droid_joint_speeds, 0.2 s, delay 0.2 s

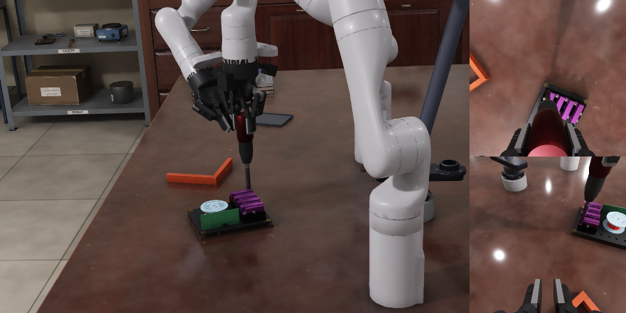R joints -34 55 -45 89 0 77 127, 421 -249 900, -49 54 -69, 74 67 0, 13. L joints 64 28 19 90 -10 64 -88, 356 -43 971, 0 0 -100, -71 71 -1, 37. Camera 175 1571 1524, 12 -92 -36, -99 -10 -7

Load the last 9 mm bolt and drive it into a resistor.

[0.00, 0.00, 0.00, 0.00, 0.00, 0.00, 0.00, 0.85, 0.01, 0.00, 0.00, 0.03, 0.00, -0.03, 0.00, 1.00]
